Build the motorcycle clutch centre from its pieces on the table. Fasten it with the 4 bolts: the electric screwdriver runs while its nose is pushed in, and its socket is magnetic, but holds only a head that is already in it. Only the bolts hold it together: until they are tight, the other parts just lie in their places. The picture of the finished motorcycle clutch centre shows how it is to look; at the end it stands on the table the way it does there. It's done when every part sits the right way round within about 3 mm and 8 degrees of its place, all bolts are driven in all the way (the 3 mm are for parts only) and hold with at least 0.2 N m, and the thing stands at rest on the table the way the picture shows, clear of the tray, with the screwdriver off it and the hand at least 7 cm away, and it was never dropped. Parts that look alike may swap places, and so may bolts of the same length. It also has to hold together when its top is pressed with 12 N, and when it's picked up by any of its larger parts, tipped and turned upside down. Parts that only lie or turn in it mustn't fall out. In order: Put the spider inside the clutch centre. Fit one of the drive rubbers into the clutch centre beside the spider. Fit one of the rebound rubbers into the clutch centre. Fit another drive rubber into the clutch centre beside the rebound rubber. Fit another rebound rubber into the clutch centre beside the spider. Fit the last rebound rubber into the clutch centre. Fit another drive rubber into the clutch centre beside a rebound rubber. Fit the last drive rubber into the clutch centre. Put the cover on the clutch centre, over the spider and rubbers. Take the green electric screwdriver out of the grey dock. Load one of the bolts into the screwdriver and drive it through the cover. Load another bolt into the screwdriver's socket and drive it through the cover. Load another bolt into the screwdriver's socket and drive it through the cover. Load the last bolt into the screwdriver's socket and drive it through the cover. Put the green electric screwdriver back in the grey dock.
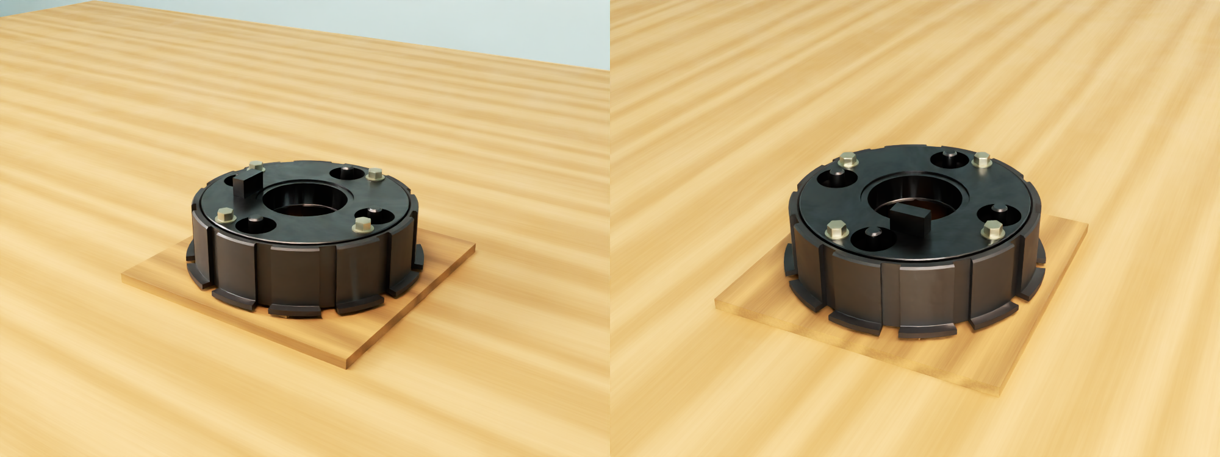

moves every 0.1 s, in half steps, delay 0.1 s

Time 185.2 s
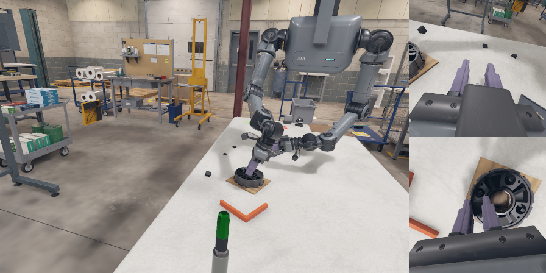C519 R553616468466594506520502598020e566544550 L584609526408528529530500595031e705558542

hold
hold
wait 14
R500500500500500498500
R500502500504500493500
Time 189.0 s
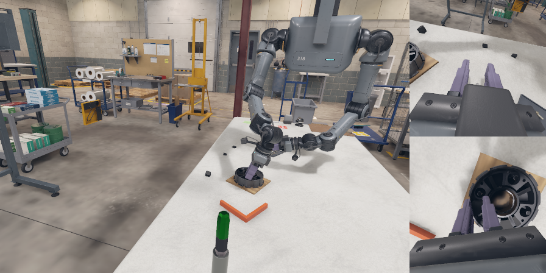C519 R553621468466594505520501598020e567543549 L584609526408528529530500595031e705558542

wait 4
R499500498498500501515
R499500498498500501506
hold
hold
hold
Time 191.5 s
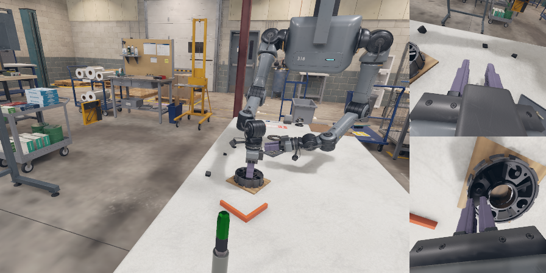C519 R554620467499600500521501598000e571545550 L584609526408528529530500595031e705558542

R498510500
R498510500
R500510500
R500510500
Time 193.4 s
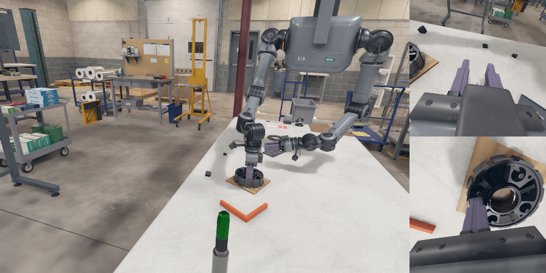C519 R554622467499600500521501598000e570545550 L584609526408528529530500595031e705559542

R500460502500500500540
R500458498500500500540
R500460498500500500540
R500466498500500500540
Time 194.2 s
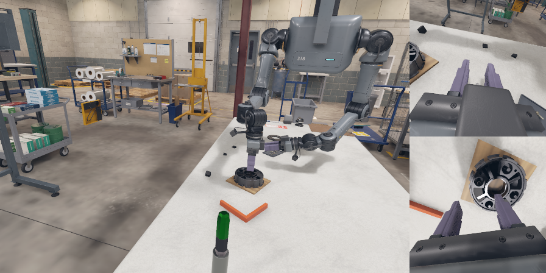C519 R554607467499600499520502598060e576547550 L584609526408528529530500595031e705558542

hold
hold
hold
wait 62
L500494500
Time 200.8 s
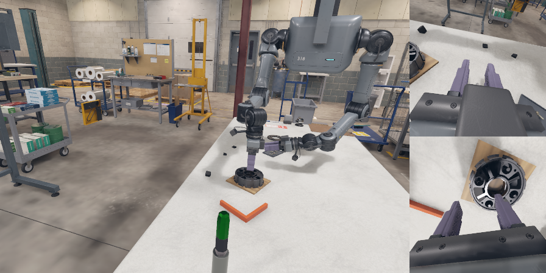C519 R554607467499600499521501598060e576547550 L584609526408528529530500595031e705558542

L500484500e500498510
L502474500
L500466500
L500462500
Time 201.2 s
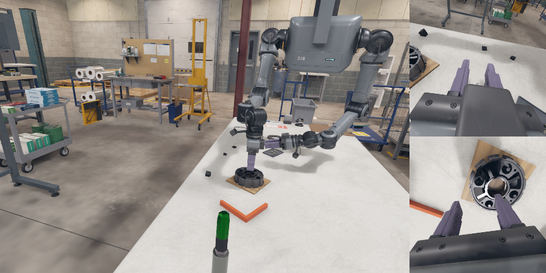C519 R554607467499600499521501598060e576546550 L584604526408528529530500595031e705558544

L500462500
L500468500
L500478500
L500488500
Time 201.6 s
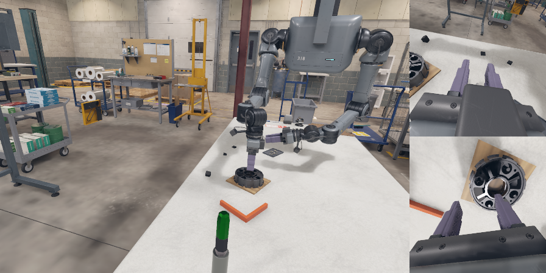C519 R554607467499600499521501598060e576546550 L584597526408528529530500595031e707558546

hold
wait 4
B500498503
B499494508
B499489514
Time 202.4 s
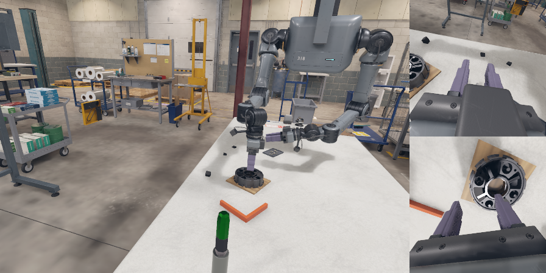C519 R555607467499600499520501598060e575546550 L584596526408528528529500596031e707558547

B499483521
B499478528
L498498501 B499474534
B498469539
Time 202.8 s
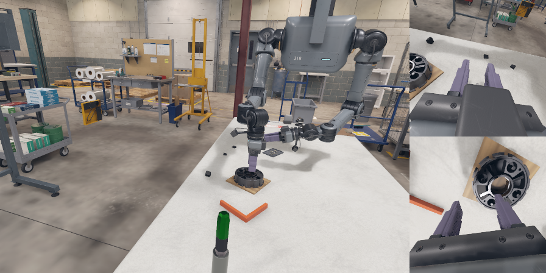C519 R555607465499600499514501599060e571546549 L581596525407528523524500597031e703558553

B498464545
B498460551
B499457556
B499453561
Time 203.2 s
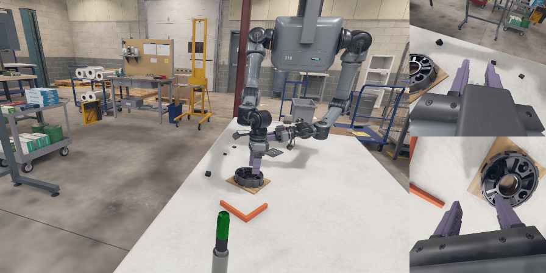C519 R557607459499600499499501600060e558546543 L573596523404528508508500600031e687558571

B499450565
B499447569
B499444572
B499441576
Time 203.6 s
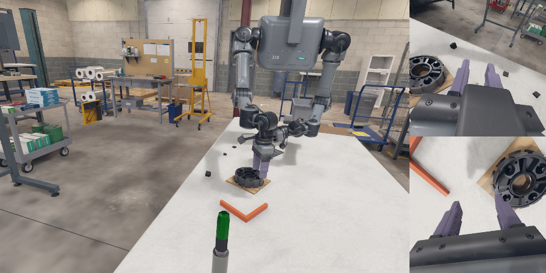C519 R561607452499600499481501598060e549546536 L566596518404528491490500600031e672558584

B499439578
B499437581
B499436582
B499436583
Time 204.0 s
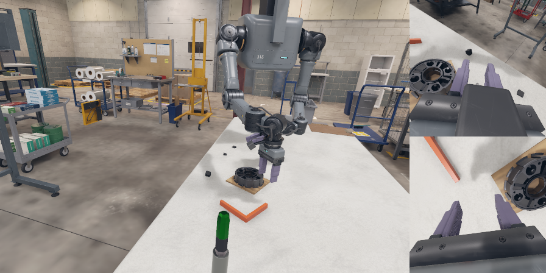C519 R569607443500600499455501589060e533546519 L556596508410528466464500593031e636558602

R500498500500500500500 B499435583
B500435584
B500435584
B499436583
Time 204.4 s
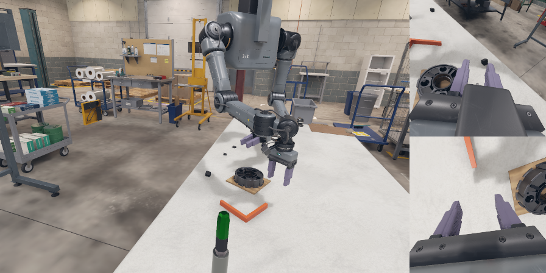C519 R578607438500600499434501575060e524546502 L549596497422528444441500581031e603558608

R502500499 B499437581
B499439578
B499441576
B499443574
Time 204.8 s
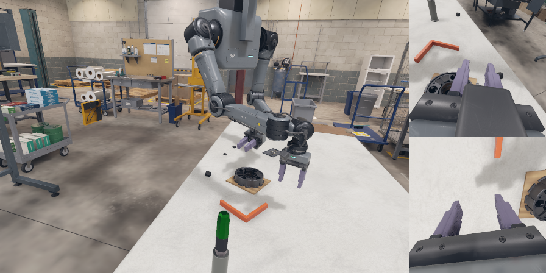C519 R587607435500600499419501559060e521546488 L546596486436528428425500567031e579558607

B499446570
B499449566
B499452562
B498455558
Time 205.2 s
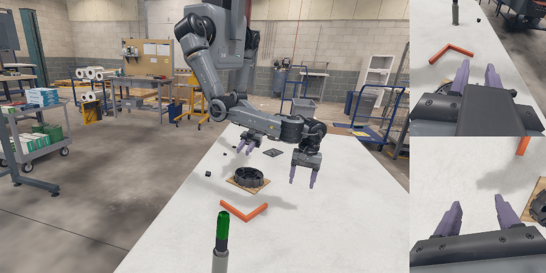C519 R598607434501600499408501538060e521546468 L546596474455528415412500547031e546558598

B498459552
B498464547
B499468541
B499473535
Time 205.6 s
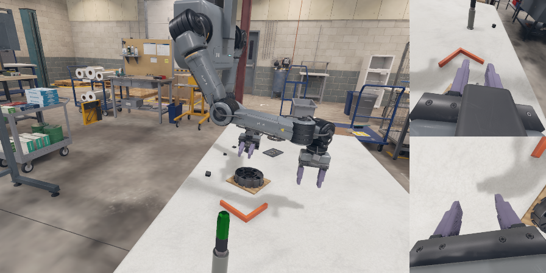C519 R605607434501600499403501523060e523546457 L546596466469528409405500532031e529558589

B499478529
B498489523
B497498517
B498502510
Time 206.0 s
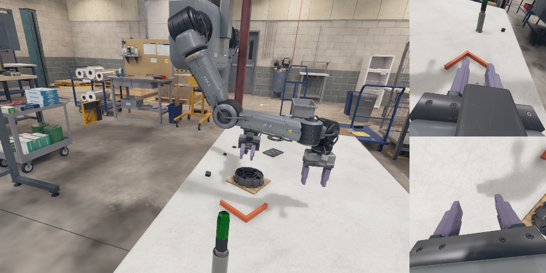C519 R609607436501600499401501515060e525546454 L548596462476527407403500524031e521558586

hold
hold
hold
hold
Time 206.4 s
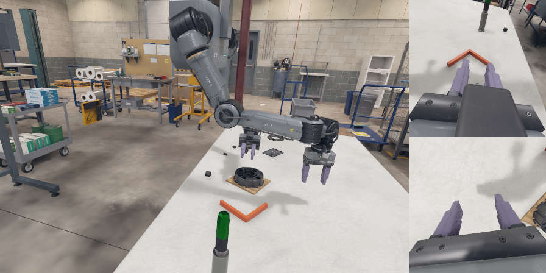C519 R610607439501600499401501514060e526546454 L549596464478528407403500523031e521558586

hold
hold
hold
hold
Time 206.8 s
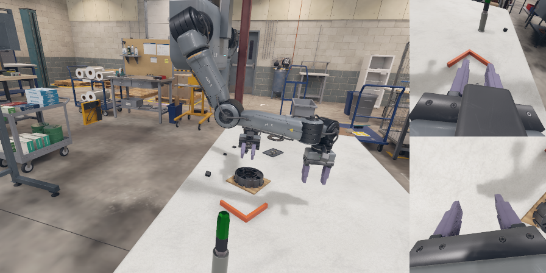C519 R610607439501600499401501514060e526546454 L549596464478528407403500523031e521558586

hold
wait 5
L501500504502500500500
L501502513504500501500
L500504527509498504525
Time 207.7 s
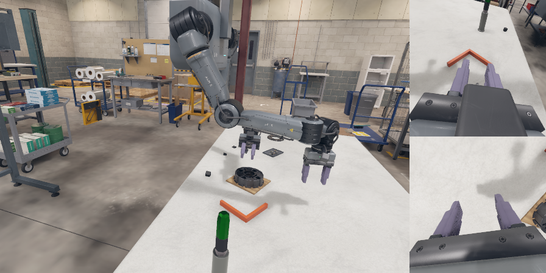C519 R610607438501600499401501514060e526546454 L549596465477529407403499523031e521558587

L498506543515496506500
L498510559521494507500
L498514576527494508500
L498516586531492509500
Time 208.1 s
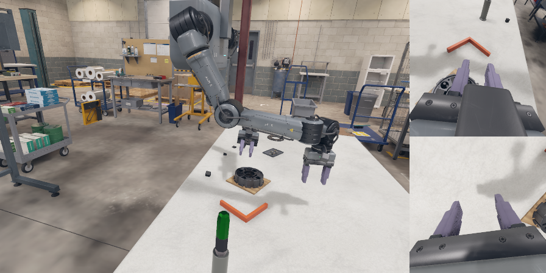C519 R610607438501600499401501514060e526546454 L549598478479542412402491519041e517556596

L499516590533490510500
L499516590533490510500e480484551
L501516591533490510500
L501516593531488509500
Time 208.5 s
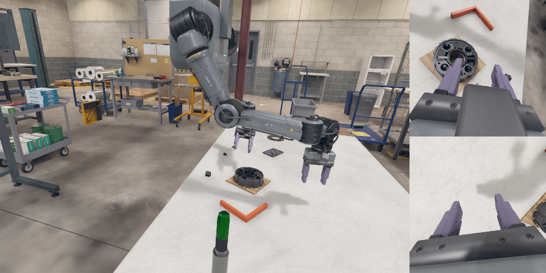C519 R610607438501600499401501514060e526546454 L549602499482561423402480507056e513553608

L500516595531486507500
L500514595533486508500
L501512593533486508500e492478543
L501512591532486505500
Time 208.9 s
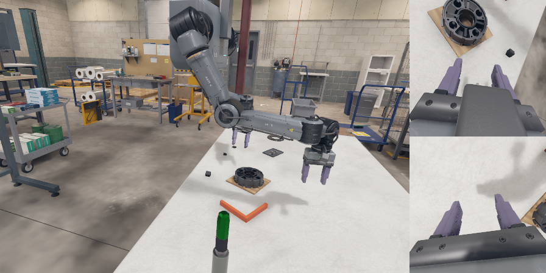C519 R610607439501600499401501514060e526546454 L549604520486577438404475491056e511548620

L498514594530484505500
L500516597530482503500
L502514595532482504500
L503512591532482504500e496476534
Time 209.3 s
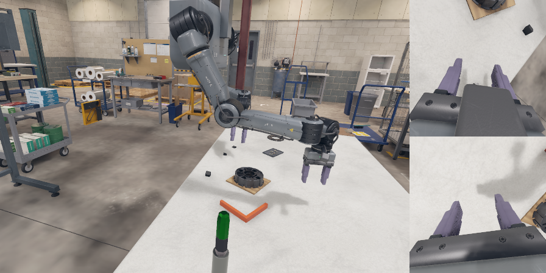C519 R610607439501600499401501514060e526546454 L549607541490589456407476472056e509541630

L502512593531482501500
L500512595531482499500
L500512595531482499500
L501510591530482497500
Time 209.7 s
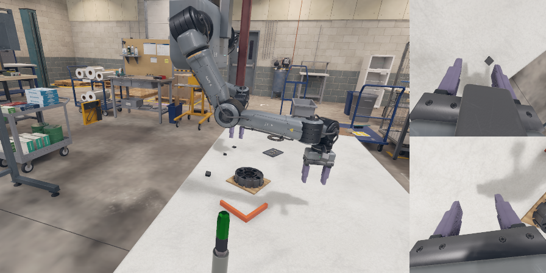C519 R610607439501600499401501514060e526546454 L549610562495597477412485455056e507535637

L501512591528480496500e478472524
L499514584525482498500
L500516570521486497500
L502520552517490496500
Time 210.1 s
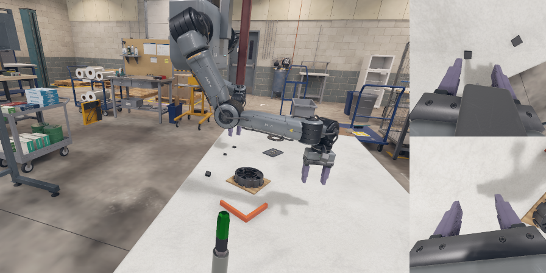C519 R610607439501600499401501514060e526547454 L549612578499600493418495443056e504530641

L500526533511492498500
L500528516506496499500
L501524506
L500518502
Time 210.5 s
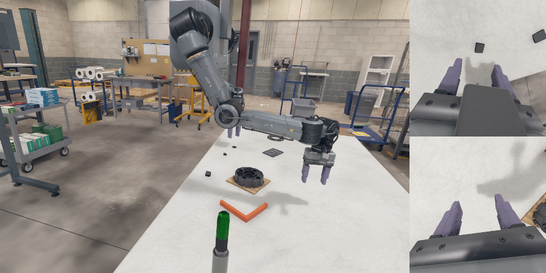C519 R610607438501600499401501514060e526547454 L550618584500600501421501439056e502527644

L500512500
L500508500
hold
hold
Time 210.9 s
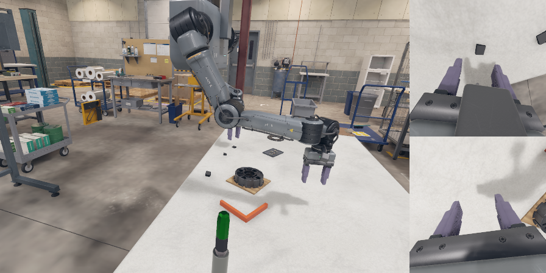C519 R610607438501600499401501514060e526547454 L550620585500600501421501439056e503526645

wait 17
L498504500
L498508500500500500474
L498512500
L500518500
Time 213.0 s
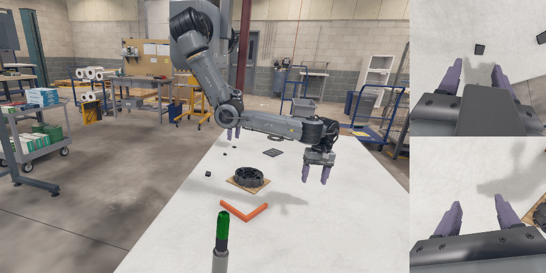C519 R610607439501600499401501514060e526547454 L549621584500600501421501439056e504526645

L500522500
L500524498
L499524498500498500500
L500522500
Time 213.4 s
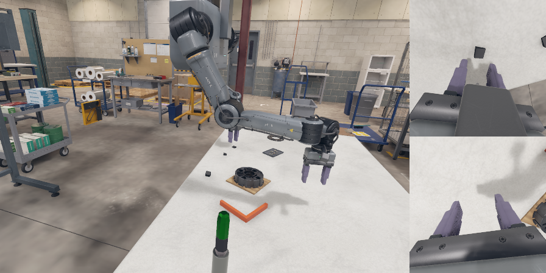C519 R610607439501600499401501514060e526547454 L549626584500600501421501439031e505527645

L500520500
L500516500
L500514500
L500512500
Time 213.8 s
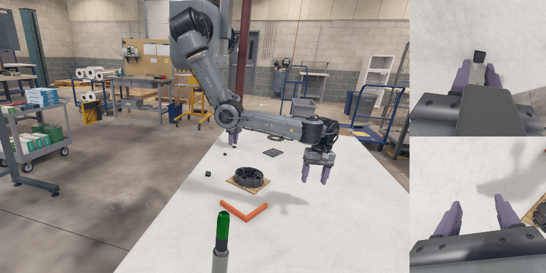C519 R610607439501600499401501514060e526547454 L549631584500600501421501438030e506528644

L500512500
L500512500
L500510498
L500508498
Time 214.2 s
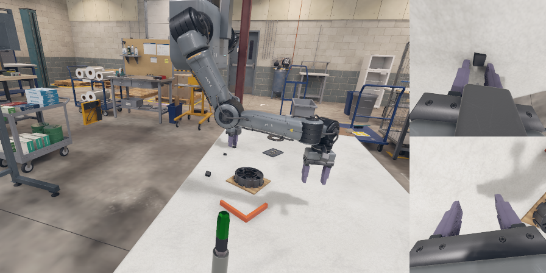C519 R610607439501600499401501514060e526547454 L549633584500600501421501438030e507529644

L500506500
hold
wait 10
L498500501
L498498501500500500482
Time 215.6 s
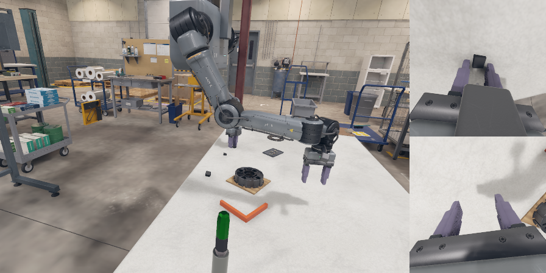C519 R610607438501600499401501514060e526547454 L549634584500600501421501438030e507529644

hold
hold
hold
hold
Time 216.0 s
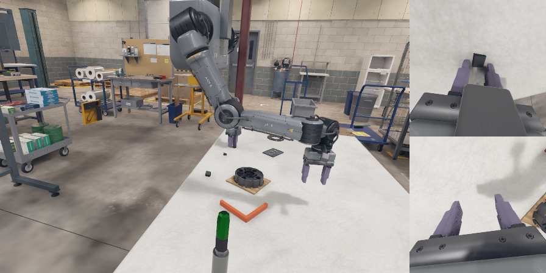C519 R610607438501600499401501514060e526547454 L549634584500600501421501439020e507529644

hold
hold
L500494500500500500492
L500484500
L502472500
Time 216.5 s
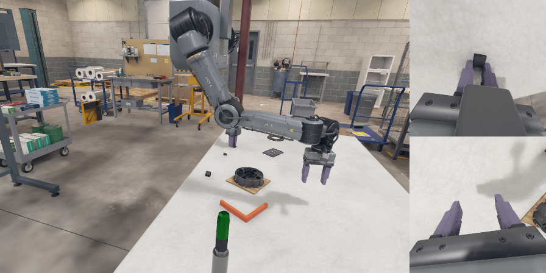C519 R610607438501600499401501514060e526547454 L549632584500600501421501438019e507528644

L500462500
L498452500
L498448501
L500452502
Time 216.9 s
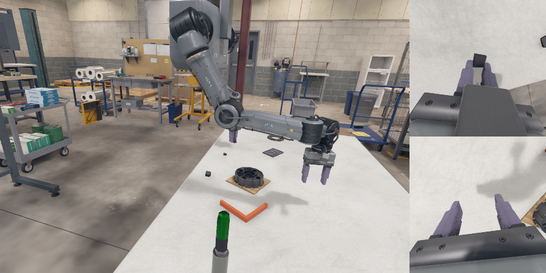C519 R610607439501600499401501514060e526547454 L549623584500600501421501439019e505526645

L500460500
L500472500
L500484500
L500492502
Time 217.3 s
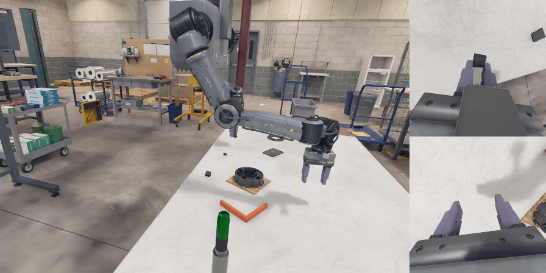C519 R610607438501600499401501514060e526547454 L549615584500600501421501438019e501526644

hold
hold
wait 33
B498500502
B489501510
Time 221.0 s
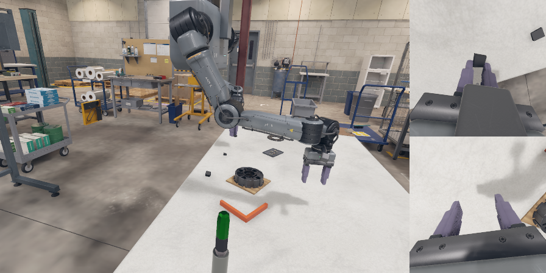C519 R610607439501600499401501514060e526547455 L549615585500600501421501438019e500526644

B475501524
B461501539
B450501549
B444501554
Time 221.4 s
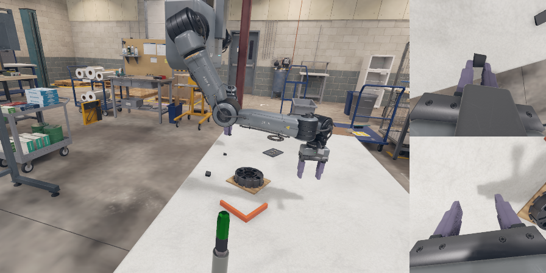C519 R606607453501600499400501505060e519547464 L532615594500600501427501432019e474526649

B445501553
L500500498 B451501548
B461501539
B474501526
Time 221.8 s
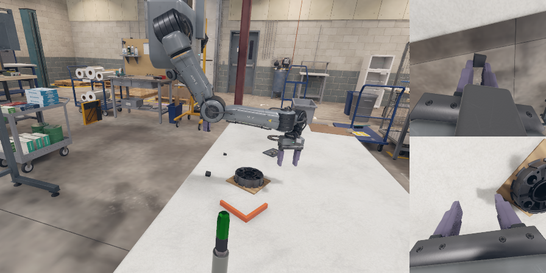C519 R594607479501600499401501490060e508547475 L500615606500600501438501421019e436526652

B490500511
hold
hold
hold
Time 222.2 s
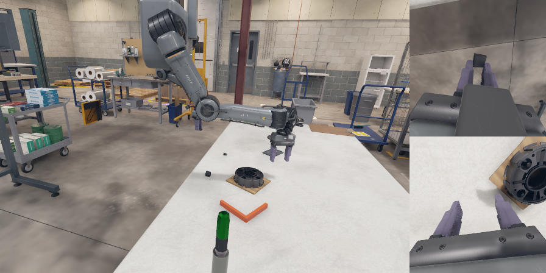C519 R592607484501600499401501487060e507547477 L494615608500600501441501419019e431526652

hold
hold
hold
hold
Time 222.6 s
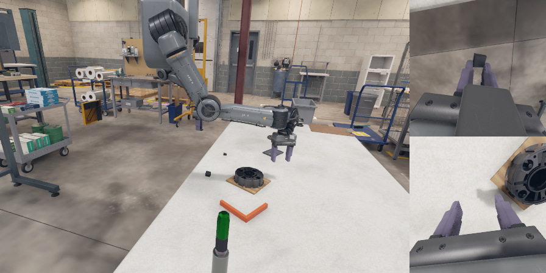C519 R592607484501600499401501487060e507547477 L494615608500600501441501419019e432526652

hold
hold
hold
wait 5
R502496500500498500500 L505496495498500500500
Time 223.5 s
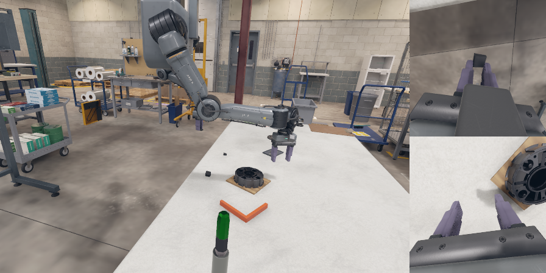C519 R592607484501600499401501487060e507547477 L494615608500600501441501419019e431526652

R501490502500496500484 L513492489497500497500
R503484503500496500500 L528488478495502495500
R503482505500494500500 L539488466492502492500
R507480506499492498500 L553488451488502489500
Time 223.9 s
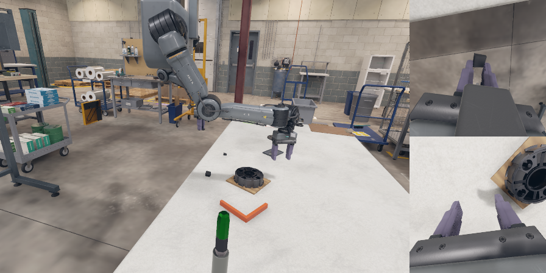C519 R592605484501600499401501484057e507547477 L498613604503600498440500420019e432528650

R511476507499490498500 L564488439485504484500
R512474509500486500500 L572486433481504483500
R514472511500484500500 L574484429481502483500
R515470514499484498500 L575482427482502481500
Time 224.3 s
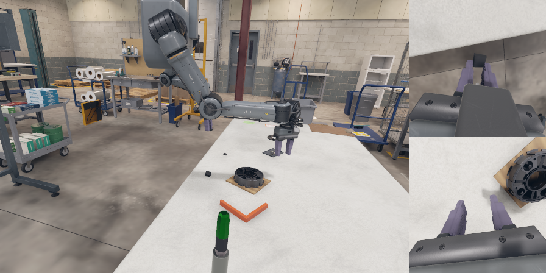C519 R595599487503600499404502474044e510545480 L515610589515598484438497422019e439537645

R514466511499482498500 L573482425482504481500
R515466514499480498500 L575482427482504481500
R519466515499480498500 L576480430482504481500
R519466515499480498500 L576480432484504482500
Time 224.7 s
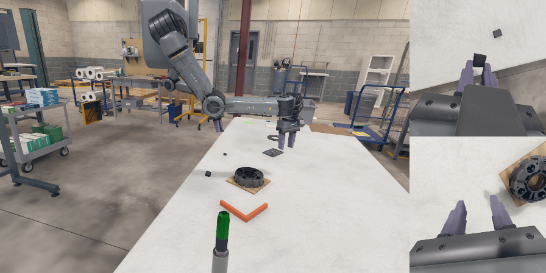C519 R599591490505600498409504460044e513542483 L531606573528592471435495424019e447544639

R518466512499480498500 L574482431484502482500
R515466514498480500500 L576482430482502481500
R517464516498480500500 L576482430482504479500
R517464514499480498500 L576480432484504480500
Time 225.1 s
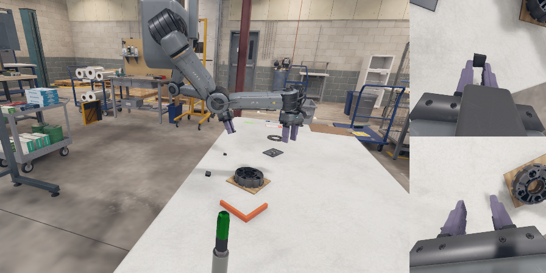C519 R602585492506600498415504448044e516540485 L546603559537584460433495426019e453549633

R518464512499480498500 L575478434484502482500
R516468512499482498500 L575478434482502481500
R515472514497484497500 L574480431482502479500
R513476513496484499500 L570480430484502480500
